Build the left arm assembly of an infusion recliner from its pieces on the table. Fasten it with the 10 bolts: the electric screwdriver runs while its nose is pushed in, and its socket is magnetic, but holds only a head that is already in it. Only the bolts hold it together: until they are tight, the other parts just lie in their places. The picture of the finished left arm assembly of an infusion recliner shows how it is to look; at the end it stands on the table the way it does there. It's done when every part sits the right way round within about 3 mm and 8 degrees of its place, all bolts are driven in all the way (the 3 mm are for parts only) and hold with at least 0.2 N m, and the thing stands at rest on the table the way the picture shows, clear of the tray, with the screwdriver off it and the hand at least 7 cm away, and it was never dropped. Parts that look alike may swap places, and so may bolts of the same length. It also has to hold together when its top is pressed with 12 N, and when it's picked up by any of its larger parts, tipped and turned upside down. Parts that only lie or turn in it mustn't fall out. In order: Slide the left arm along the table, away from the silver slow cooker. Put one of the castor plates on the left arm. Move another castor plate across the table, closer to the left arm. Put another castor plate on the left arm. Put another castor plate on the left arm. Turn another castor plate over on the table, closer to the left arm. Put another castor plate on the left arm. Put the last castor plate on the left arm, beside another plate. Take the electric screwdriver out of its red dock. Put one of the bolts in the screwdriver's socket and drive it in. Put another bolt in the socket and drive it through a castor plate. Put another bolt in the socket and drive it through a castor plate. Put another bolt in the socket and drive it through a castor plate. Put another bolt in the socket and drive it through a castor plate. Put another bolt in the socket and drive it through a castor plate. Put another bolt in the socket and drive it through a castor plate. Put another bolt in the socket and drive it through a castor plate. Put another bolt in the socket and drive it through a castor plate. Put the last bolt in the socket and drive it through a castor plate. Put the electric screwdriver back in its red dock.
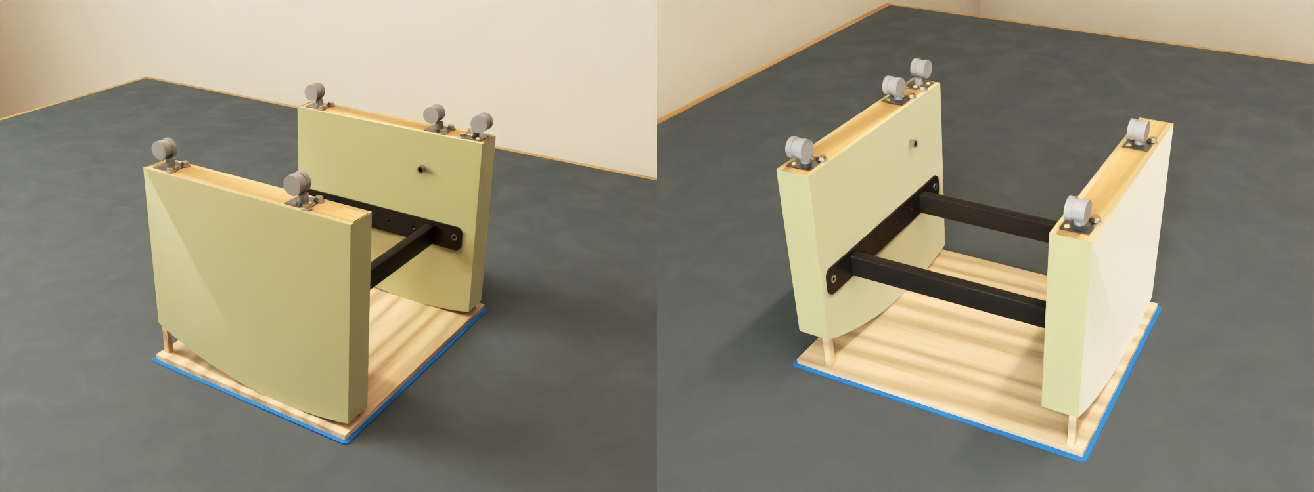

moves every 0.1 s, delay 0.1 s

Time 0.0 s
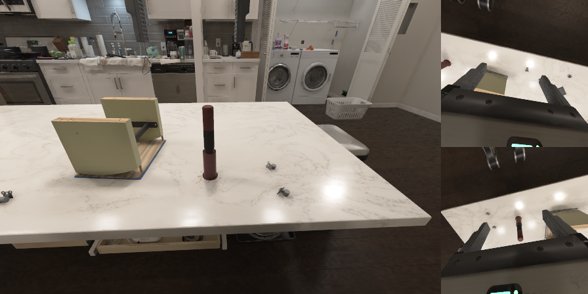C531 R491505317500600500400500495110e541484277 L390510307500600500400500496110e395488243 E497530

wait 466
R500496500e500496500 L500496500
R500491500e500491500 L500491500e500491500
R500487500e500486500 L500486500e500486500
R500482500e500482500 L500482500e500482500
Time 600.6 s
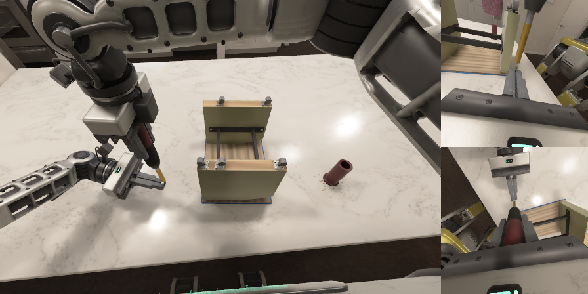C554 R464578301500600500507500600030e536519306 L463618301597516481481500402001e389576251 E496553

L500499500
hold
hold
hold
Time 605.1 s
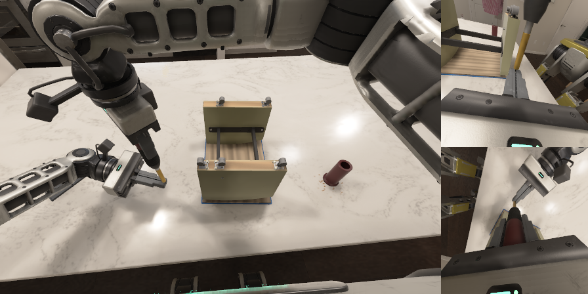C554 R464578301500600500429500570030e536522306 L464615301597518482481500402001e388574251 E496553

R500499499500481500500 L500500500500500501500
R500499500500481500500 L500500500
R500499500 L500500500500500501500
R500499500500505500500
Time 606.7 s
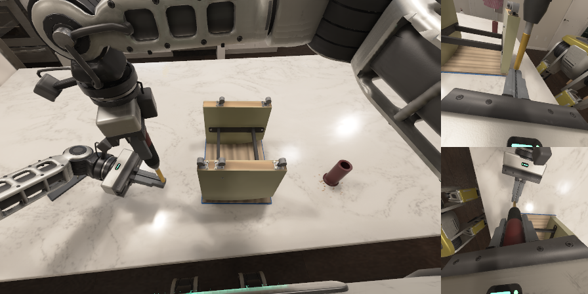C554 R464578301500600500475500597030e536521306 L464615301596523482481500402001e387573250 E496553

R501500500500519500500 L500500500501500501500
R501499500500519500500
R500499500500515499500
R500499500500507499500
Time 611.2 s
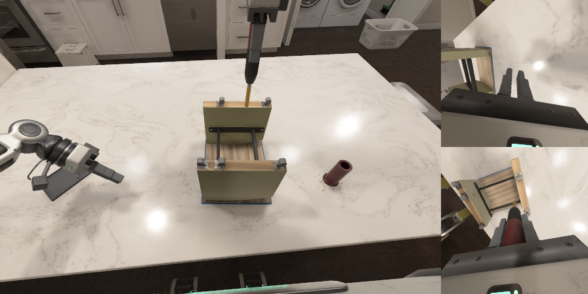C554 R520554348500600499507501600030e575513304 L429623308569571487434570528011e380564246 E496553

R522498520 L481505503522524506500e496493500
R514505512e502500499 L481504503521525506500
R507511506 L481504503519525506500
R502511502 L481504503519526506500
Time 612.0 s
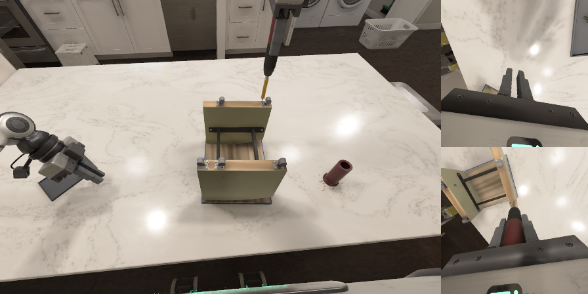C554 R531557358500600500507500600030e577515304 L412627310545589491478520595011e378560246 E496553

L480504503513528507500
L480504503513529508500
L481504504512530508500
L481504504510530508500
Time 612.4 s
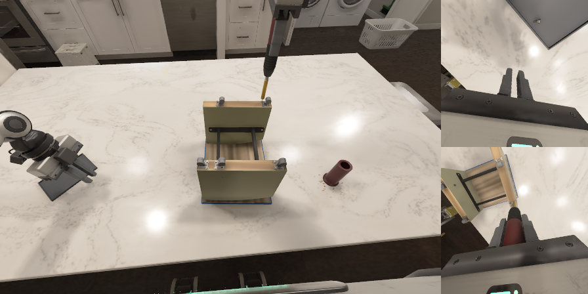C554 R531557358500600500507500600030e577515304 L404628312532595494521500598011e378559246 E496553

L481504504509530508500
L480504503508531508500
L480503503507531509500
L481503504506530509500
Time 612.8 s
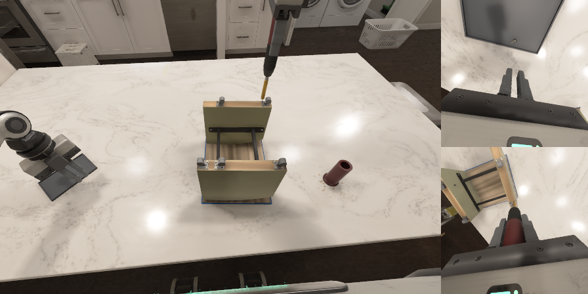C554 R531557358500600500507500600030e577515304 L395630314517598496563492577011e377558246 E496553

L482504504505529508500
L485506503504525507500
L489509502502518505500
L493511501501511503500
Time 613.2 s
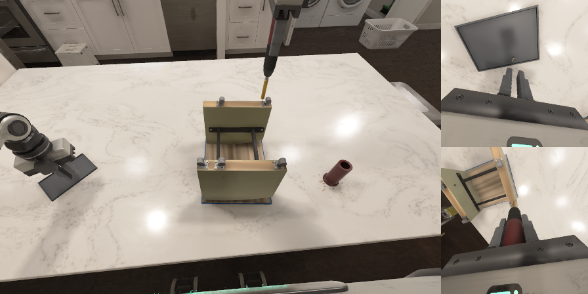C554 R531557358500600500507500600030e577515304 L387632315504600499590497543011e377557246 E496553

L497510500501505502500
L499506499
hold
L500501500
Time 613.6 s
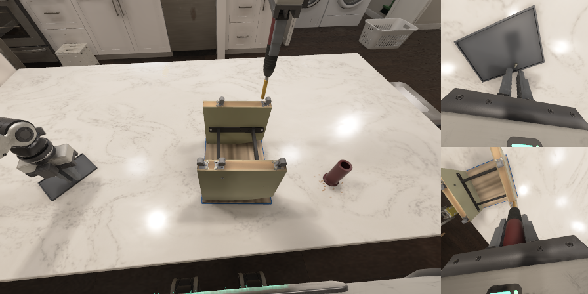C554 R531557358500600500507500600030e577515304 L385636315501600500594499533011e378559247 E496553

hold
hold
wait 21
R500500499 L499500503
R501501499 L498501507
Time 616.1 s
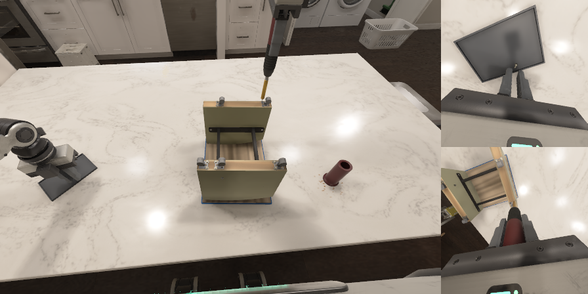C554 R531557358500600500507500600030e577515304 L385636315500600500594499533011e378559247 E496553

R501502500 L497502510
R501502500 L496503512
R500502500 L496504509
R500502500 L499505504
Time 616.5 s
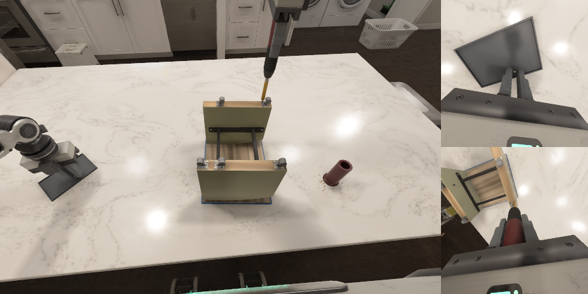C554 R531558358500600500507500600030e577515304 L384637319501600500594499533011e380561250 E496553

R500502499 L500506501
R500502499 L500505500
R500502500 L499503499
R500501500
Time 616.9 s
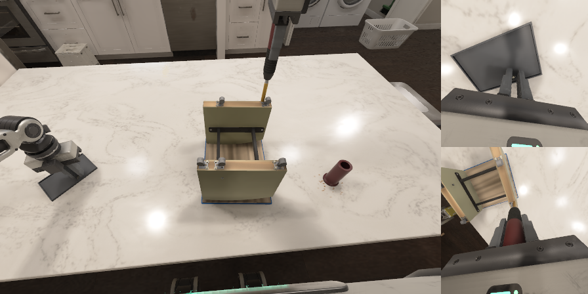C554 R531560358501600500507500600030e578516304 L384639321501600500594499533011e381562252 E496553

L500501500
L500500500500500500496
R500501500
hold
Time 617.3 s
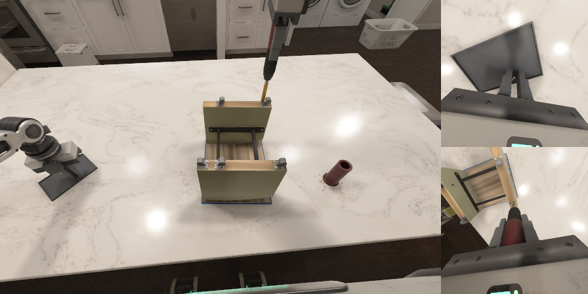C554 R531560358501600500507500600030e578516304 L383640321501600500594499533006e381562252 E496553

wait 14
R500503500 L500497500
R500504500 L499495501500498500500
R500504500 L496495503500490500500
R500504500 L494497504500482500500e500497504
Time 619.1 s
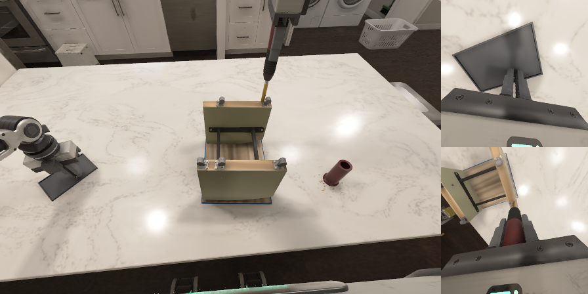C554 R531560358501600500507500600030e578516304 L383639321500600501594499534006e381562252 E496553

L492499505500477500500
R500504500 L491500505500476500500
L494503503500482500500
R500505500 L496505502500489500500
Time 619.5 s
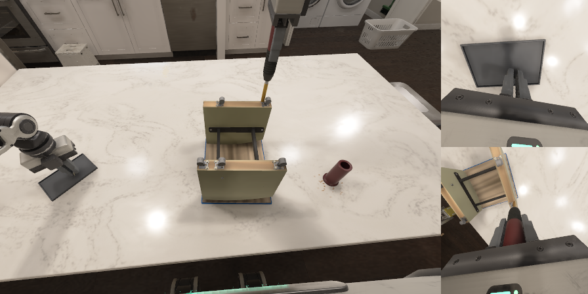C554 R531560358501600500507500600030e578516304 L380638323501600500578499562006e381562253 E496553

L498505501
L500504501
hold
R500505500 L500501500500500500504
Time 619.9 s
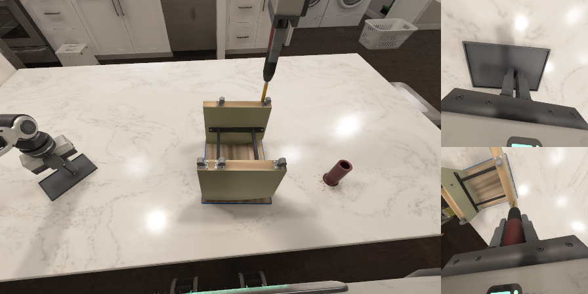C554 R531561358501600500507500600030e578516304 L379640323501600501572499570006e382563254 E496553

hold
hold
hold
R500505500 L500500500
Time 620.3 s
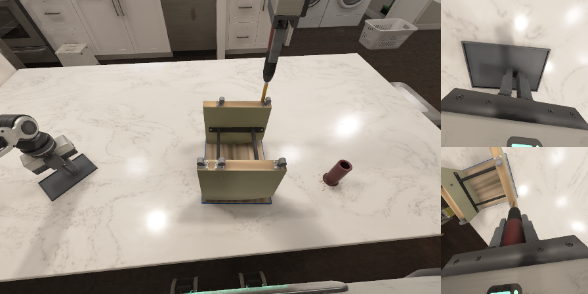C554 R531561358501600500507500600030e578517304 L379640323501600501572499570010e382563254 E496553

L500499500
R500505500 L500497500
L501495500500501500500
R500506500 L502495499500502500500
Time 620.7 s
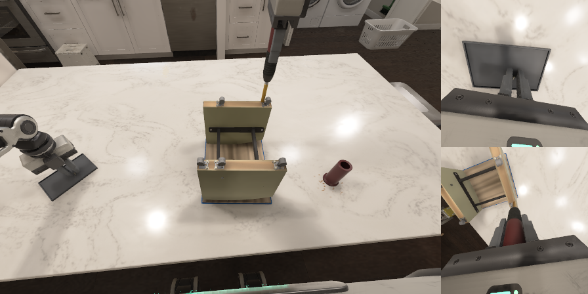C554 R531561358501600500507500600030e578517304 L379639323501600501572499570010e382562254 E496553

L503495497500504500500
L504496495499506500500
L505497494499506500500
R500505501 L505498494500506500503
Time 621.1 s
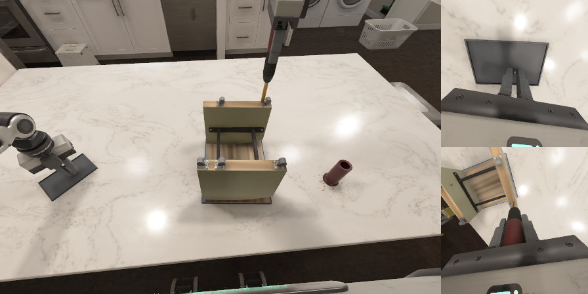C554 R531561358501600500507500600030e578517304 L380637322501600500576499565010e381561253 E496553

L504499496500505500500
L502500498500503500495
hold
R500505500
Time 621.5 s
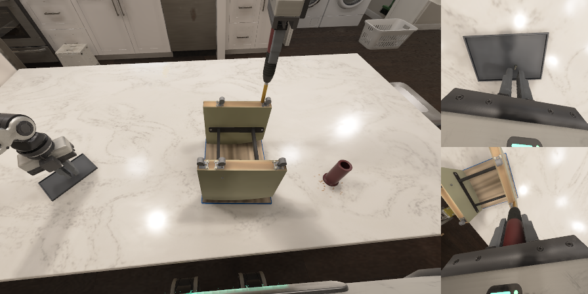C554 R531561358501600500507500600030e578517304 L382636320501600500580499560007e380560251 E496553

hold
hold
hold
hold
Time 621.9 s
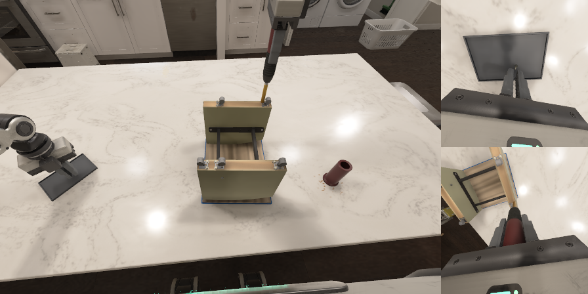C554 R531561358501600500507500600030e578517304 L382636320501600500580499560007e380560251 E496553

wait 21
R500503500 L500501500500499500500
R500497500 L501502500500498500500
R500490500 L501503500500497500500
R500482500 L501505500500497500500
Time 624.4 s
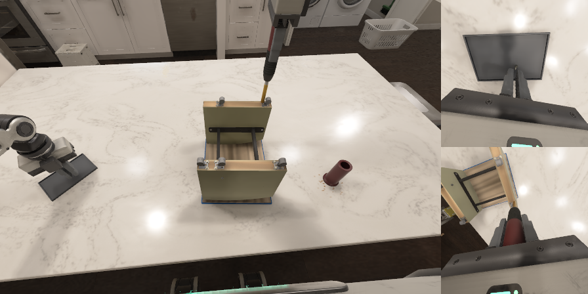C554 R531560358500600500507500600030e578516304 L382637319501600500579499561007e380560250 E496553

R500474500 L500505500500497500500
R499478500 L500504500
R500486500 L500504500
L500503500
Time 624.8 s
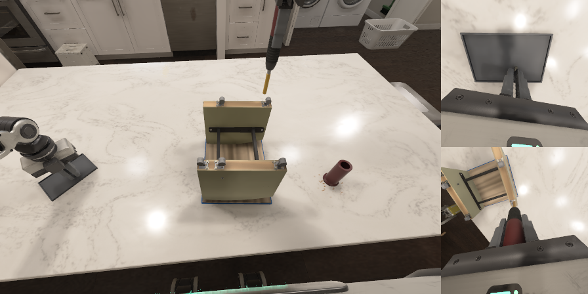C554 R531552358500600500507500600030e576513304 L382639320501600500577499564007e380561251 E496553

L500502500
L500502500
hold
L500501500
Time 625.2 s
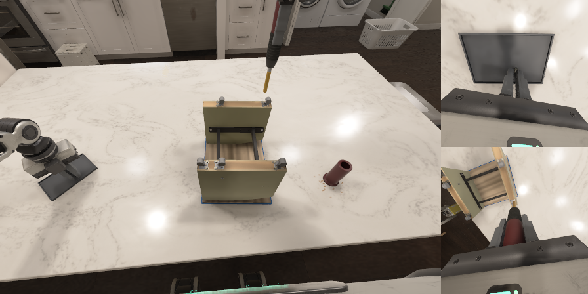C554 R531551358500600500507500600030e576512304 L382640320500600500577500564007e380562251 E496553

L501502500
hold
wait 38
L500502500500500500493
hold
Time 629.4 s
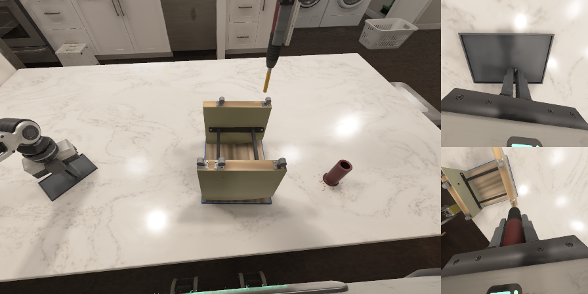C554 R531551358500600500507500600030e576512304 L382640320500600500577500564007e381562251 E496553

L501502500
hold
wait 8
L501502500500500500514
L501502500500500500508
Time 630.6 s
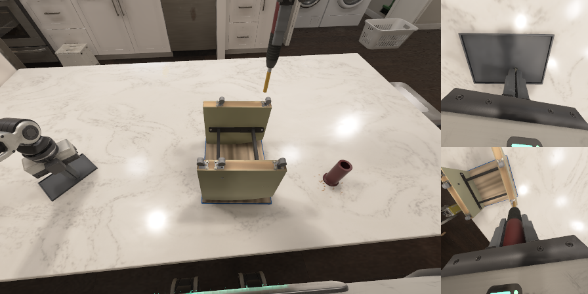C554 R531551358500600500507500600030e576512304 L382640320500600500577500564001e381562251 E496553

hold
L500500499
L500497499
L499494500
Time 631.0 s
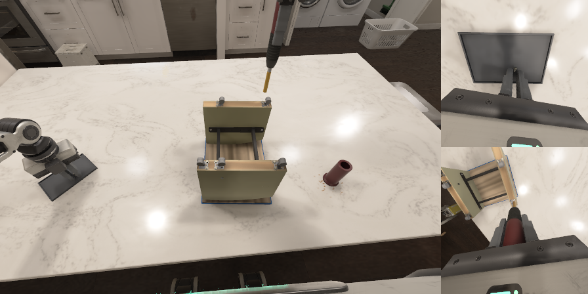C554 R531551358500600500507500600030e576512304 L382640319500600500577500564009e381562251 E496553

L499492501
L499493500
L499495500500500499503
L500497501500500499503
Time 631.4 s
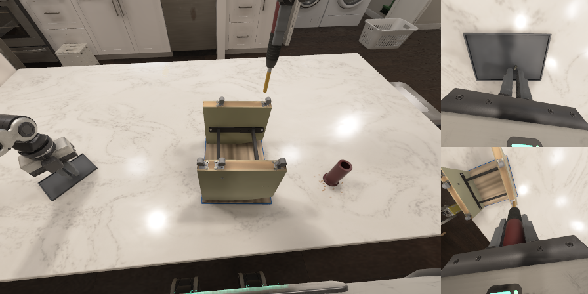C554 R531551358500600500507500600030e576512304 L382637319500600500577500564009e380561250 E496553

L500499500500500500503
L500500500500500500496
hold
hold
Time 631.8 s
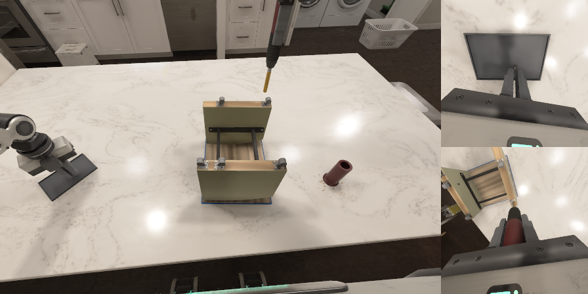C554 R531551358500600500507500600030e576512304 L382636320501600500577499564006e380560250 E496553

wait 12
L500501499500499500500
L500502499500498501500
L500503499500498501500
L501505500500498500500
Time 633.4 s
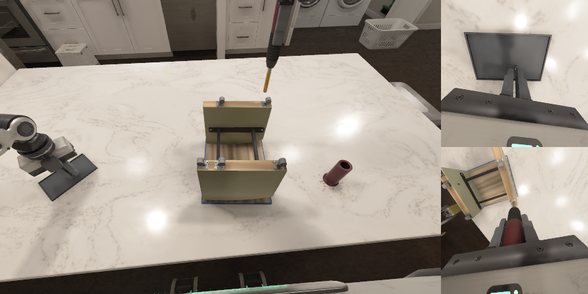C554 R531551358500600500507500600030e576512304 L382637319500600500576500565006e380561250 E496553

L501505500500498500500
L500504500
L500503499
L500503499
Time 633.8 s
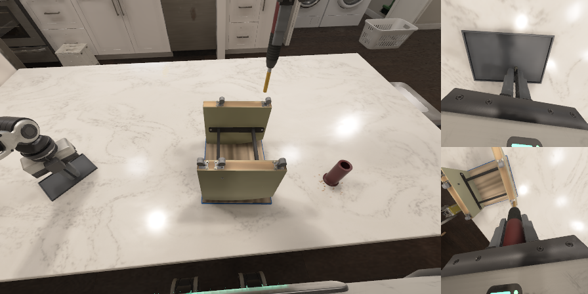C554 R531551358500600500507500600030e576512304 L382639319500600500574500567006e380561251 E496553

L500502500
L500502500
hold
L500501500
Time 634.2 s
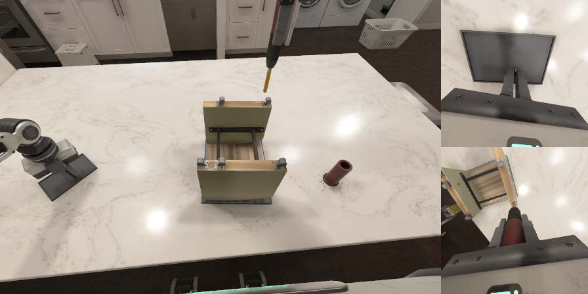C554 R531551358500600500507500600030e576512304 L382640319500600500574500567006e380562251 E496553

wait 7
L500501500500500500494
hold
hold
hold
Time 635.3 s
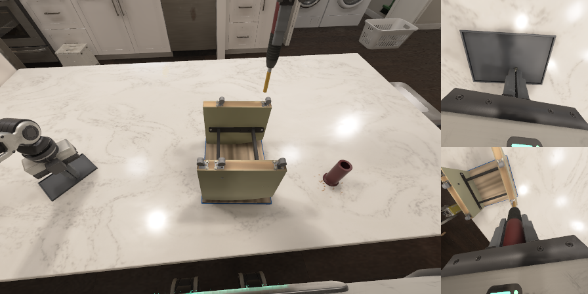C554 R531551358500600500507500600030e576512304 L382640319500600500574500567001e381562251 E496553

hold
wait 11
R498499499
R494501496 L500498500
R488503490 L501494500500499499500
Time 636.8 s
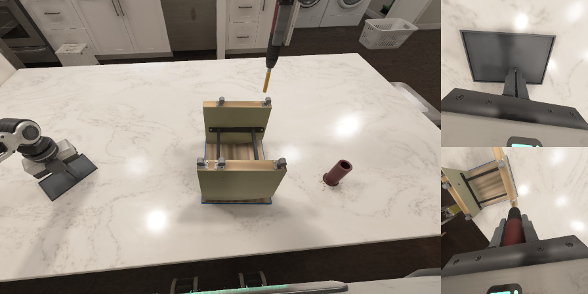C554 R530551357500600500507500600030e576512304 L382640319500600500574500567001e381562251 E496553

R480507483 L504489499500495498500
R472509477 L508487498499489496500
R466511472 L513489497498481494500
R463513470 L518493496496475491500
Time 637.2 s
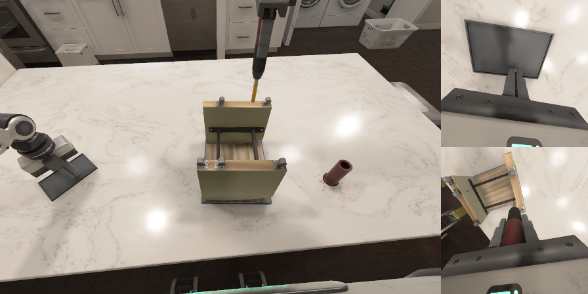C554 R520555349501600500507500600030e575513304 L385635319504600499565498576001e380561250 E496553

R463513469 L521496495495472490500
R463513468 L522497495493471490500
R463513468500500501500e483500503 L522497495492470490500
R463513469 L522497495491470490500e500501499
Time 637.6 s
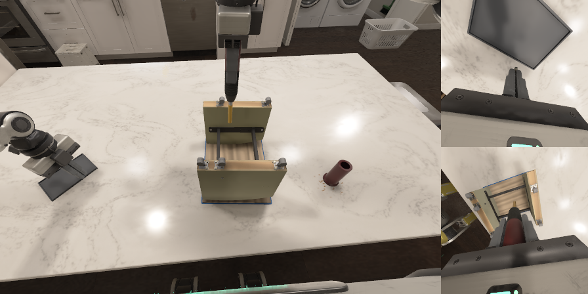C554 R504561335500600500507500600030e570515306 L394633317520598496527499596001e380561249 E496553

R464513469 L523496495489470490500
R464513469 L522496495488470491500
R463513469 L522498494487471491500
R463513469 L522497495486472491500
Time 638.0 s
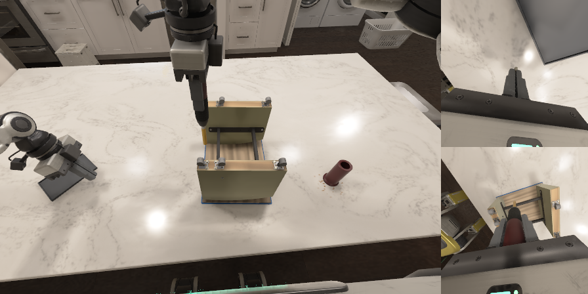C554 R488567321500600500507500600030e560515307 L404632314537593493482515597001e380562249 E496553

R463513469 L522496495484472491500
R464513470 L523496495483473492500
R467512472 L523497495482474492500
R471511476 L522497495481474492500
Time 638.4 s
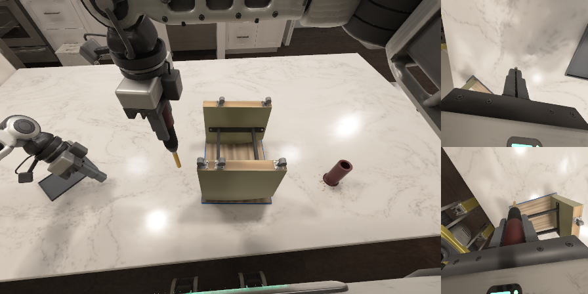C554 R471574308500600500507500600030e545517307 L414630312552585489449541575001e381565248 E496553

R480508484 L521496495480475492500
R488505490 L522495495479476492500
R495502496 L523495495478477493500
R499501499 L522496495477478493500e502502501
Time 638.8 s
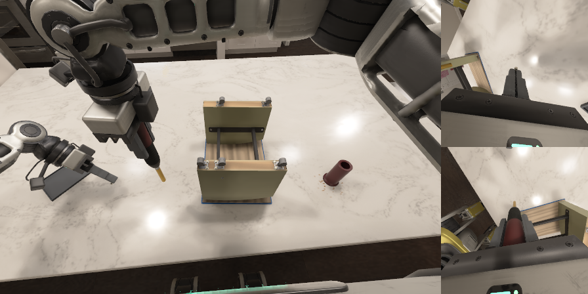C554 R464577301500600500507500600030e536519306 L424628310566574487434566535001e382567248 E496553

L521496495476479493500
L521495496475479494500
L522496495474481494500
L522495495473482493500
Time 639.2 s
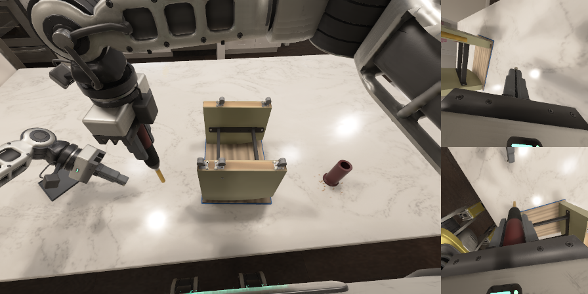C554 R464578301500600500507500600030e536519306 L433626308578561485437577486001e384569248 E496553

L521495495472483494500
L520495495472484494500
L521495495471485494500
L521495495471486494500
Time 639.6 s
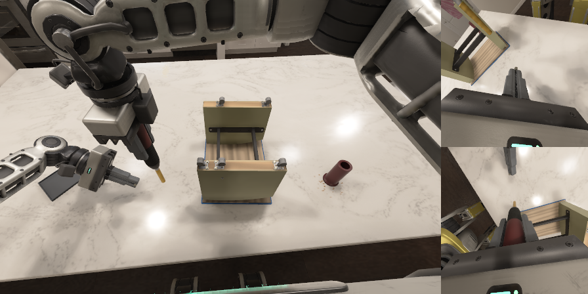C554 R464578301500600500507500600030e536519306 L443624306587546483454566440001e386572249 E496553

L521495495470488494500
L520495495470489495500
L520495496470491495500e505505503
L520495495471492495500
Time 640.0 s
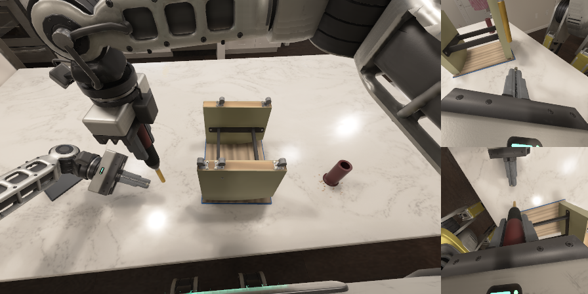C554 R464578301500600500507500600030e536519306 L452622304594530482472533410001e388576249 E496553

L519494496475494496500
L519494496481496497500
L517493497490498498500
L513493497496499499500
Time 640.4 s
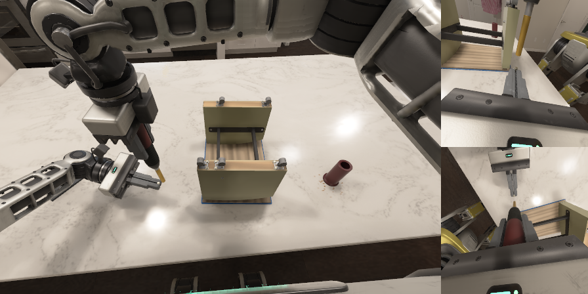C554 R464577301500600500507500600030e536519306 L460619302597518481481502402001e390578250 E496553

L508495498
L504497499
hold
L501499499
